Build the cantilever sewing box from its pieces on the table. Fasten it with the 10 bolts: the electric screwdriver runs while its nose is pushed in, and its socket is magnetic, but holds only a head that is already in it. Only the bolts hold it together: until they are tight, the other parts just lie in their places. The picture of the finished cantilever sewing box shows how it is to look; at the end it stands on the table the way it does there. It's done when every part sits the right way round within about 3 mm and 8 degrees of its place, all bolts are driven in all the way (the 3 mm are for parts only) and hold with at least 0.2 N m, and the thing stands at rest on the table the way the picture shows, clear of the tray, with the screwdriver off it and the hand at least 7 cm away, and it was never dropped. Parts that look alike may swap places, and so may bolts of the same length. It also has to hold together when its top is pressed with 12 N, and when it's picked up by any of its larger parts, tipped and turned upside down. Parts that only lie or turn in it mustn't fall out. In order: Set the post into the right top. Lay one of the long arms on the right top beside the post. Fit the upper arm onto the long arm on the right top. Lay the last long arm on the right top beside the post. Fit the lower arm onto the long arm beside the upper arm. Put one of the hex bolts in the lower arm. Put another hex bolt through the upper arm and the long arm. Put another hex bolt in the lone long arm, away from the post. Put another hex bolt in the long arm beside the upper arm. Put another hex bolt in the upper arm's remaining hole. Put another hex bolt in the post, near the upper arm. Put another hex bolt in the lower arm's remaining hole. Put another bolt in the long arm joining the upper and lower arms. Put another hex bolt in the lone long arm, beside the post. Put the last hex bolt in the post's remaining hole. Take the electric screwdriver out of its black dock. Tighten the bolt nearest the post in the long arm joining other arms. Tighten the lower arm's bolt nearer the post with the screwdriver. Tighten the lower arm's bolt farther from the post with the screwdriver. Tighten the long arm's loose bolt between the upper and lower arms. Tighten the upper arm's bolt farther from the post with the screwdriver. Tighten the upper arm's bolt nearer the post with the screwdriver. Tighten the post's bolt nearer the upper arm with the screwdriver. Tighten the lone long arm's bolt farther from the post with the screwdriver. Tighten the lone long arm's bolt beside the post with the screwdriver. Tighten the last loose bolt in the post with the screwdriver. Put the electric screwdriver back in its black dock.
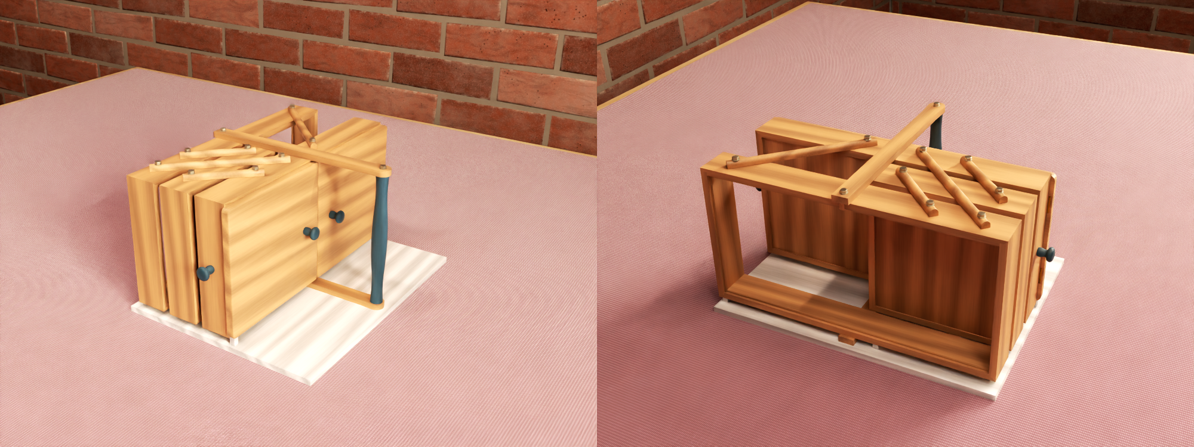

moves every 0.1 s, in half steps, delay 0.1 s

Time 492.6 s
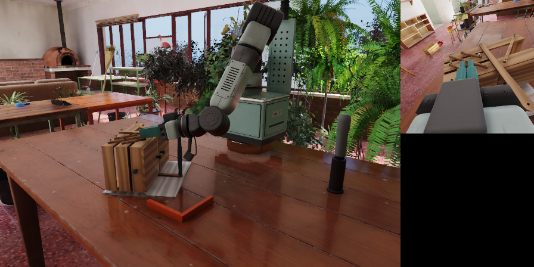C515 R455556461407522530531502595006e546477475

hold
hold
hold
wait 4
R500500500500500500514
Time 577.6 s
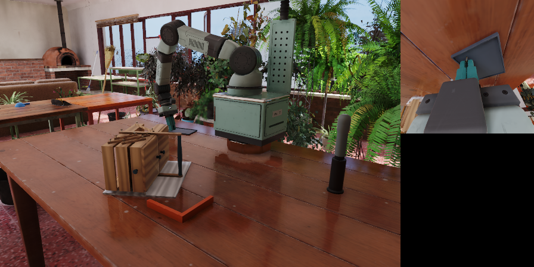C515 R464596624524593474573500568006e471473600

R482444471492504499500
R468440444486508498500
R458444420482510499500e501470466
R454448407478512498500
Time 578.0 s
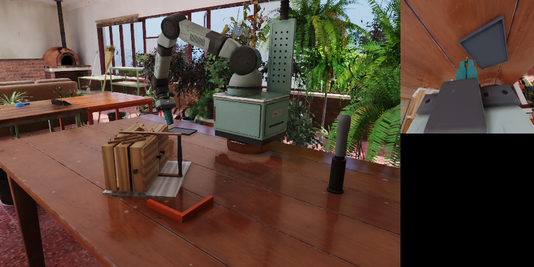C515 R461586618524592468575503566006e473466596

R457452402476512498500
R460456396476512498500
R464458395476512498500
R467460393474512498500
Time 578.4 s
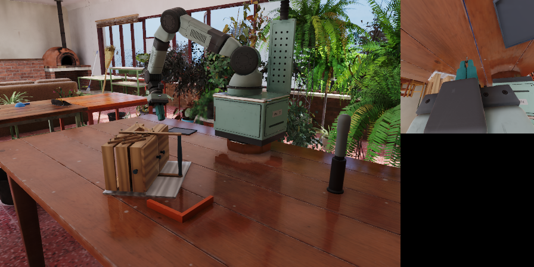C515 R452576598522586453581512558006e473461590

R471460392474512498500
R477462389474512496500
R483462390476512496500
R490464389474512496500
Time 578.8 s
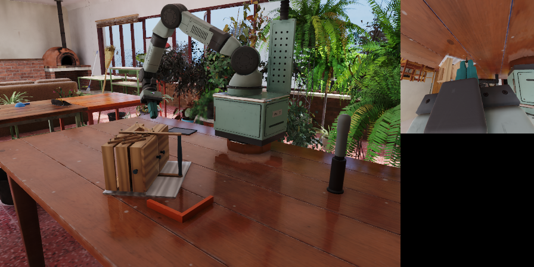C515 R446568576519576437585519548006e474457585

R494464388474512496500
R499466391474512496500
R504466387474510496500
R512466388474510496500
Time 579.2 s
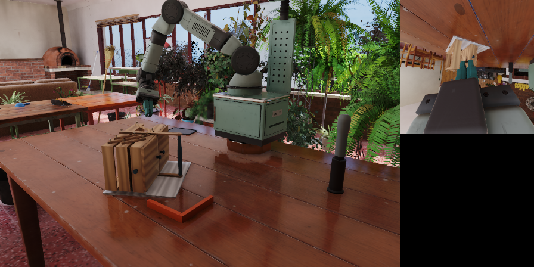C515 R445561553515563424590524537006e475454581

R516464389474510496500
R521466394474512496500
R527468393474510496500
R533470396474510496500
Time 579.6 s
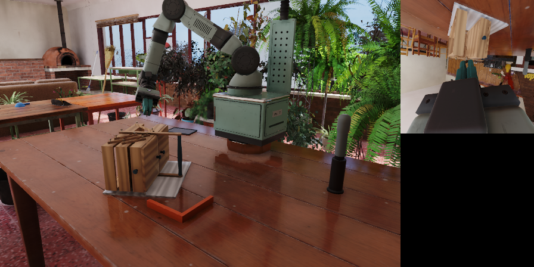C515 R448554530511548413593527526006e475452578

R537468397474510496500
R543470400473510494500
R548472402473510494500
R553476407472508496500
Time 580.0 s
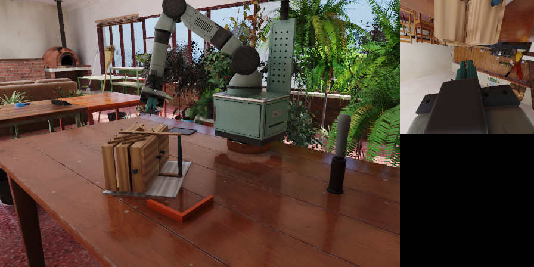C515 R456548509506531405595527515006e475452575

R559478410474508496500
R563482411475508494500
R566486416473508494500
R567496424473508494500
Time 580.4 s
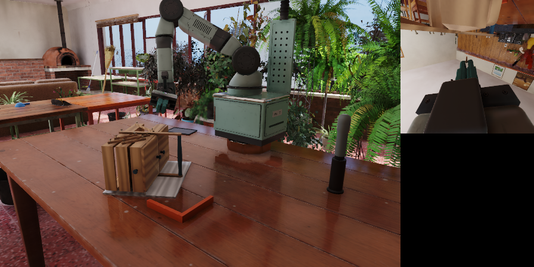C515 R468543490501512401597525504006e471457571

R565508434477506494500
R550524451482504497500
R536538467488504498500
R517542484494502499500
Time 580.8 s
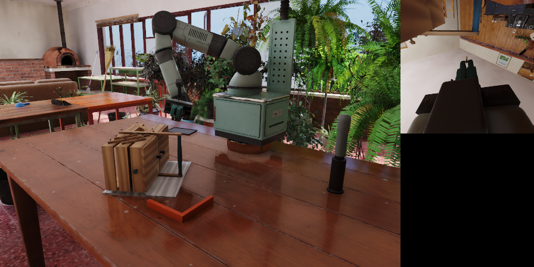C515 R481545476497496400598521496006e463473564

R507538495
R500528500
R502518500
R500510500
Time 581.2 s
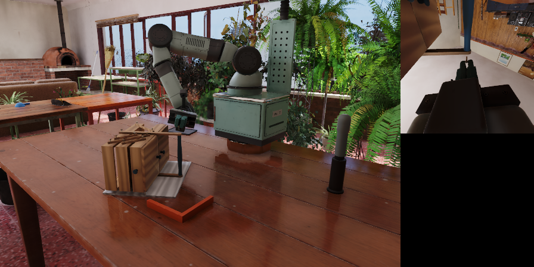C515 R483551474496493400598521495006e459484562

hold
hold
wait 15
R500502502
R500506502
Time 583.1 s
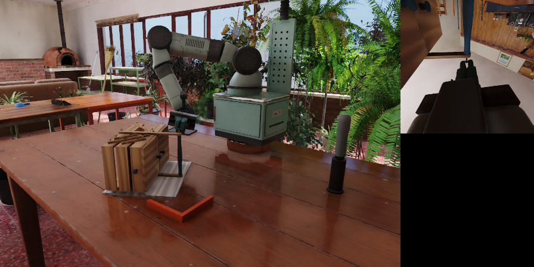C515 R483553474496494400598521495006e459485562

R500506500
hold
hold
hold
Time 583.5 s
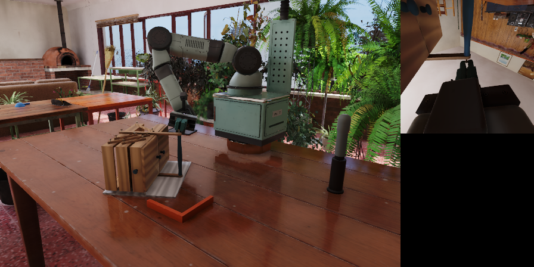C515 R483554474496494400598521495006e459486561

hold
hold
R500502500
hold
R500504500
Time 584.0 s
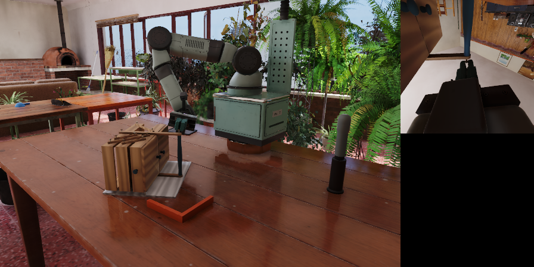C515 R483554474496494400598521495006e459486561

R502504500
R502506500500500500514
R500504500500500500506
hold
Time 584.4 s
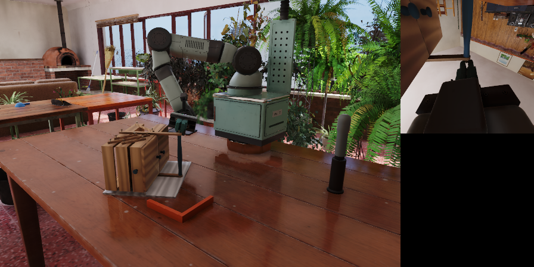C515 R483555474496493400598521495006e459487561

hold
hold
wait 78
R500496500
R502486502
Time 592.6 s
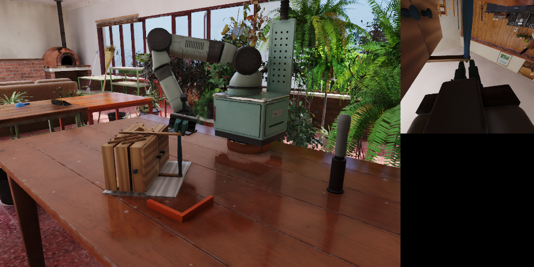C515 R483555474496494400598521495012e459487561

R504478503
R506470501506498499500
R513468494512494498500
R524472488521490497500
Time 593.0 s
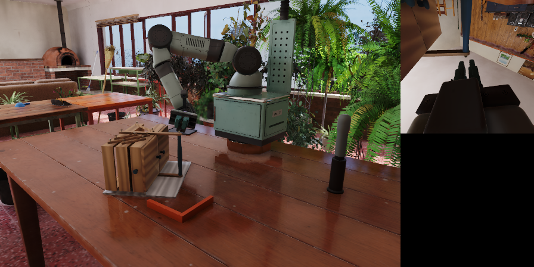C515 R484551475496495400598521495012e460482562

R533480483527488498500
R539484482533484499500
R544488481535482500500
R545492483535482500500
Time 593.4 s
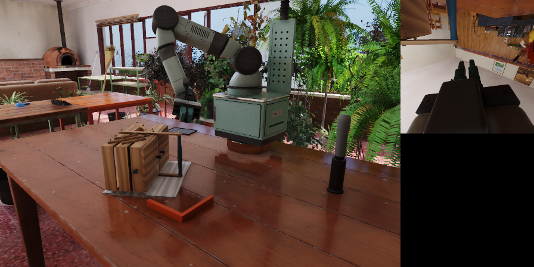C515 R490547472505513401598519507012e466465556

R547492483535482500500
R547492483533480499500
R550492482532478501505
R552492482532476503500
